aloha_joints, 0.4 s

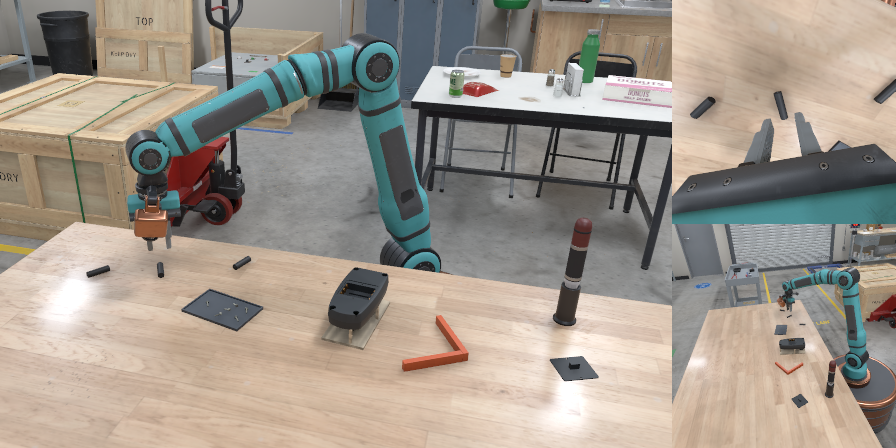R joints 52 10 101 0 69 -83, 479 -536 79, 0 1 -100, -51 86 0, 30. Camera 1648 191 787, -87 -23 -44, -26 97 1
[0.909, 0.175, 1.757, 0.006, 1.208, -1.442, 0.28]

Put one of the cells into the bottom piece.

[0.915, 0.192, 1.774, 0.000, 1.168, -1.459, 0.28]
